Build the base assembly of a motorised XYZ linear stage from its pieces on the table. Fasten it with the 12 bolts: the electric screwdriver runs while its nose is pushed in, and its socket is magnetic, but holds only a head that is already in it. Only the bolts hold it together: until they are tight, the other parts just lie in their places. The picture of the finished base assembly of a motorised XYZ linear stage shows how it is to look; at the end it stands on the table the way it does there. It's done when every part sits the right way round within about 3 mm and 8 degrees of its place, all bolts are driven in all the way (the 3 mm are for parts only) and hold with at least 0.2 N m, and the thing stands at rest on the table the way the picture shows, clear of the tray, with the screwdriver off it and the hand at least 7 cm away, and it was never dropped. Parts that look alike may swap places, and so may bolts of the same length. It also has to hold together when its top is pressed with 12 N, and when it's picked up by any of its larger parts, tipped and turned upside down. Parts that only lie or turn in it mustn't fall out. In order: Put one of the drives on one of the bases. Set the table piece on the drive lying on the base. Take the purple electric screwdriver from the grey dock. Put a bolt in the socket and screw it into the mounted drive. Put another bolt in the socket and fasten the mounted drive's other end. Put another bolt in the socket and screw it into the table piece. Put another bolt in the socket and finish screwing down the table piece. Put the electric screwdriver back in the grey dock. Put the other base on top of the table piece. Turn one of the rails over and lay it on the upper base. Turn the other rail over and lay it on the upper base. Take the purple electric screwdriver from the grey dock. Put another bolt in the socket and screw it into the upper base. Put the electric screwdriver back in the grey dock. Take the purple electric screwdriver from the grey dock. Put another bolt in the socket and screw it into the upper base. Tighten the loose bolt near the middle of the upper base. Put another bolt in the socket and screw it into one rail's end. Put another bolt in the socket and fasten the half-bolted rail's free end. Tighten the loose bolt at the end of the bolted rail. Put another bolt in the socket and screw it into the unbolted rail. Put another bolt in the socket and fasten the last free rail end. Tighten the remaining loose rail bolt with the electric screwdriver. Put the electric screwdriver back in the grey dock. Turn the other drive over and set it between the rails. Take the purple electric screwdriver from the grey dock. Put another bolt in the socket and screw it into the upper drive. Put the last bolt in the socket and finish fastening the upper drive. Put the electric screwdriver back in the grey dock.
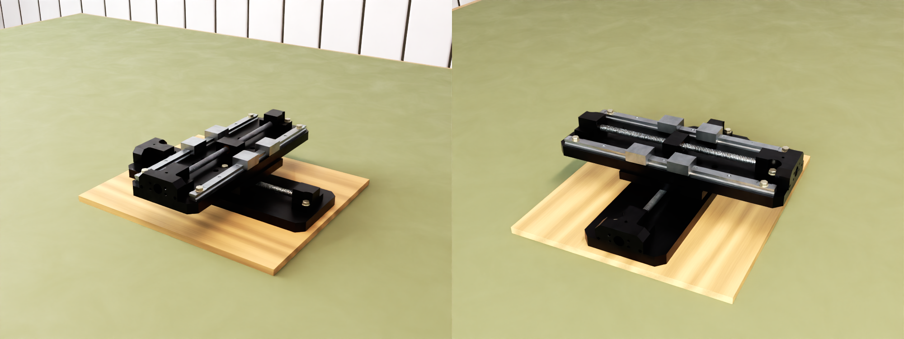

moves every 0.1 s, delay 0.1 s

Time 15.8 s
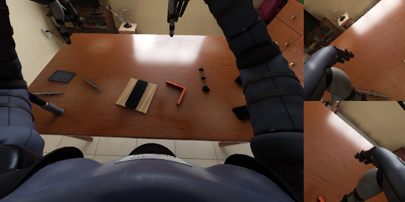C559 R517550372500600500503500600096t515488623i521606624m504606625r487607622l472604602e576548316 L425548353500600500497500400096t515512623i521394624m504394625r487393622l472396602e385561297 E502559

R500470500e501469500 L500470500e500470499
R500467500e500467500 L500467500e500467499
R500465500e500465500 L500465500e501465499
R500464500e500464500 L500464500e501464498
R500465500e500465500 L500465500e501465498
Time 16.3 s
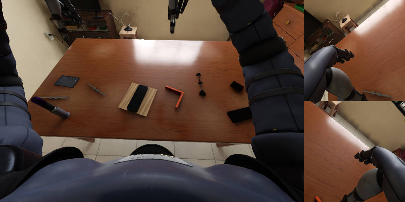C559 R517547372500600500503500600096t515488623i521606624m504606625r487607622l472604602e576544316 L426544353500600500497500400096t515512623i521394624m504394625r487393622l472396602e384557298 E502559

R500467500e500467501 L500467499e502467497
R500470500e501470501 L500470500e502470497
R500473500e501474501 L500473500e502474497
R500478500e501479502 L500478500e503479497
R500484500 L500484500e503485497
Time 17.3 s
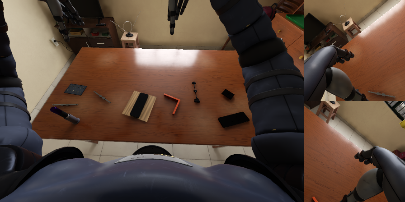C559 R517548372500600500503500600096t515488623i521606624m504606625r487607622l472604602e576545316 L426545353500600500497500400096t515512623i521394624m504394625r487393622l472396602e384558297 E502559

hold
hold
hold
hold
R500499499
hold
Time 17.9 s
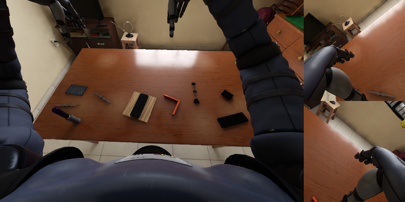C559 R517551372500600500503500600096t515488623i521606624m504606625r487607622l472604602e576548317 L425548353500600500497500400096t515512623i521394624m504394625r487393622l472396602e384561297 E502559

hold
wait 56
R502500500 L502500500 B501500495
R508500499500501500500 L507500503500501500500 B504500485
R517500498500503500500 L515500508500503500500 B507500473
R525501498500505500500 L523500512500505500500 B510500462
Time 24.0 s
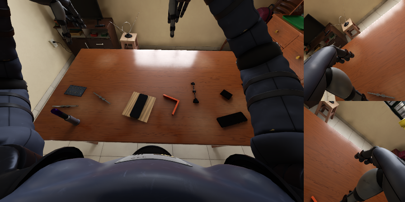C559 R519550372501600501504499600096t515488623i521606624m504606625r487607622l472604602e577548317 L427548354500600500497500400096t515512623i521394624m504394625r487393622l472396602e386561298 E502559

R528501498500505501500 L526500512500505501500 B512499453
R526500496500504501500 L524500511500505501500 B514499444
R523500495500504500500 L521499509500504500500 B516499437
R519500495500504500500 L518499506500503500500 B518499431
R516500496500503500500 L515499506500503500500 B519499426
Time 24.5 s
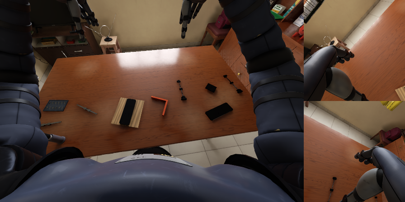C559 R531551370500600501512499599096t515488623i521606624m504606625r487607622l472604602e585550313 L437548359500600500488499401096t515512623i521394624m504394625r487393622l472396602e392560304 E502559

R514500496499503500500 L514500506500503500500 B520499422
R513500497 L512500504500502500500 B521498420
R509499497500502500500 L509500502501502500500 B521498419
R505499498 B521498421
R499499499 L499499498 B520498424
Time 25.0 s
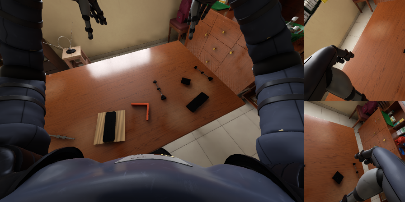C559 R537551368500600500517500599096t515488623i521606624m504606625r487607622l472604602e589551311 L444548362500600500484500401096t515512623i521394624m504394625r487393622l472396602e397559307 E502559

R495499500500499499500 L495499497500499500500 B519499428
R492500501500498499500 L492500496500498500500 B517499434
R489499502500498500500 L490500495500498500500 B515499440
R487499502500497500500 L488499494500498500500 B513499447
R484499502500497500500 L485499493500497500500 B511499457
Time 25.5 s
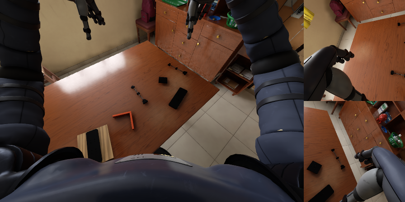C559 R535551369500600500515500599096t515488623i521606624m504606625r487607622l472604602e587550312 L442548361500600500485500401096t515512623i521394624m504394625r487393622l472396602e395559306 E502559

R480499503501496500500 L481500491500496500500 B509499467
R476499504501496500500 L478500490500495499500 B506499477
R475500504500495500500 L476499489500495499500 B503500488
R474500503500495500500 L476499488500495500500
R477499502500496500500 L479500488500496500500
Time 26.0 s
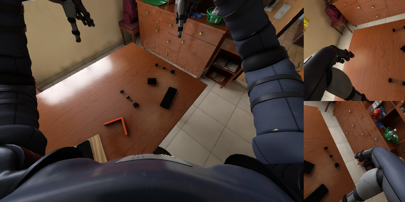C559 R524551371500600500508500600096t515488623i521606624m504606625r487607622l472604602e580549315 L432548356500600500493500400096t515512623i521394624m504394625r487393622l472396602e388560301 E502559

R484499501500497500500 L486500492500497500500
R493500501 L494500496
R498500501 L499500499
hold
hold
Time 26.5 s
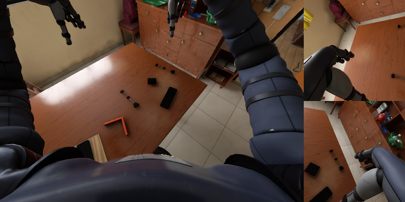C559 R517551372500600500503500600096t515488623i521606624m504606625r487607622l472604602e575548317 L426548353500600500497500400096t515512623i521394624m504394625r487393622l472396602e385561297 E502559

hold
hold
hold
hold
hold
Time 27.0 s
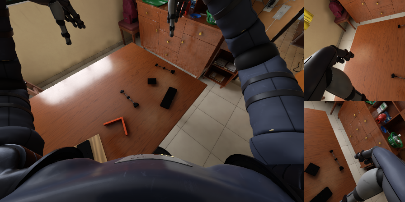C559 R517551372500600500503500600096t515488623i521606624m504606625r487607622l472604602e575548317 L425548353500600500497500400096t515512623i521394624m504394625r487393622l472396602e385561297 E502559

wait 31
Lr500501500
Li501500500m501500500r500518501l500505503
Li502500500r500547490l503533506
Li502500500m502500500r502562461l507560489
Lr503544450l507557460
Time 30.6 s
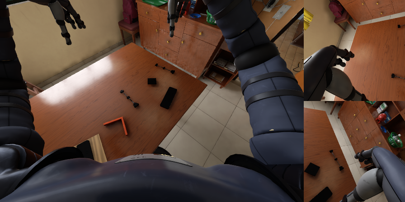C559 R517551372500600500503500600096t515488623i521606624m504606625r487607622l472604602e575548317 L425548353500600500497500400096t515512623i522395624m505394625r487416622l473406607e385561297 E502559

Lr502518458l502529455
Ll501505470
Ll501499489
Lr500500497l501500496
hold
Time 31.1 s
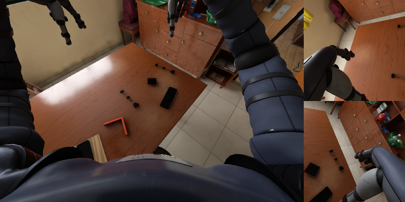C559 R517551372500600500503500600096t515488623i521606624m504606625r487607622l472604602e575548317 L425548353500600500497500400096t515512623i523394624m506394625r490460568l478461562e385561297 E502559

L500503501500502500500
L499517510500511501500e488502487
L498534519500522502500e480503478
L497542524501527502500
L497544525501528502500
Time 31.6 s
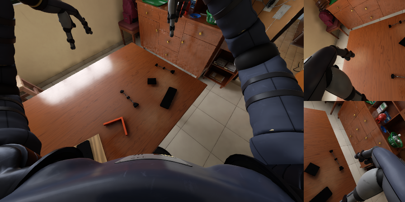C559 R517550372500600500503500600096t515488623i521606624m504606625r487607622l472604602e575548317 L425557358498600500476499403096t515512623i523394624m506394625r490460566l479461560e380561293 E502559

L498544524501528502500
L500545521502529502500
L502544517502529502500
L502544515502528502500
L503545513502528502500
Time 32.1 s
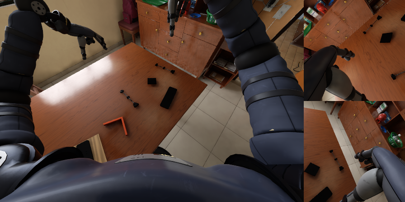C559 R517550372500600500503500600096t515488623i521606624m504606625r487607622l472604602e575548317 L424580370495600503430499428096t515512623i523394624m506394625r490460566l479461560e381571290 E502559

L505545511503529502500
L506544507503529501500
L507544504503528501500
L508544502503528501500
L510543500503529501500
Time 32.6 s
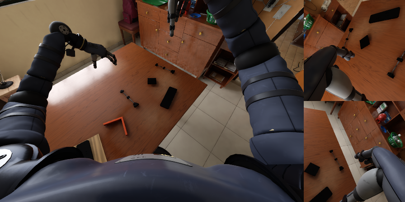C559 R517550372500600500503500600096t515488623i521606624m504606625r487607622l472604602e575548317 L427605374496599510404499473096t515512623i523394624m506394625r490460566l479461560e387579293 E502559

L511544497503529501500
L511544495503528501500
L512545493503528500500
L513545491503529500500e519507508
L514545488503529500500
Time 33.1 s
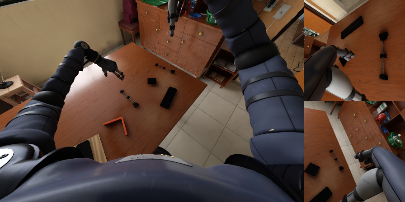C559 R517550372500600500503500600096t515488623i521606624m504606625r487607622l472604602e575548317 L433626373502599516402499520096t515512623i523394624m506394625r490460566l479461560e397585298 E502559

L514542487502528499500
L514539487502525499500
L512532488502522499500
L509523491502516500500
L506514495501510500500
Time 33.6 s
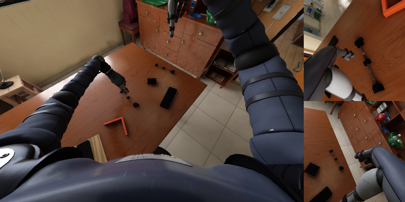C559 R517551372500600500503500600096t515488623i521606624m504606625r487607622l472604602e575549317 L441650366512598517425498566096t515512623i523394624m506394625r490460566l479461560e407590301 E502559

L502507498
L501501500500501500500
hold
hold
L500500500
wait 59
L500504500
L501517499
